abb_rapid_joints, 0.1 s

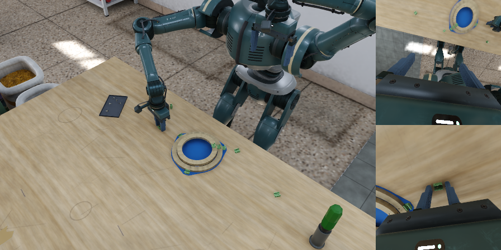R joints 86 36 -110 96 -95 69 71, 463 -163 772, 0 0 -100, -18 -98 0, 33. L joints -8 137 52 109 -32 101 -129, 285 207 1216, 0 0 -100, 0 -100 0, 110. Torso joints 340. Base. Camera 1043 619 1759, -48 -51 -72, -70 71 -3
T_ROB_R: MoveAbsJ [86.3,36.4,-109.6,95.5,-95.2,68.6,70.9], vmax, fine, tool0;
T_ROB_R: g_MoveTo 33.0;
T_ROB_L: MoveAbsJ [-7.8,137.1,52.3,108.6,-32.0,101.2,-128.6], vmax, fine, tool0;
T_ROB_L: g_MoveTo 110.0;
Set_torso [339.7];
Set_base [0.0,0.0,0.0];

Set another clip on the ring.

T_ROB_R: MoveAbsJ [86.4,36.5,-109.6,95.9,-95.2,68.7,71.0], vmax, fine, tool0;
T_ROB_R: g_MoveTo 0.0;
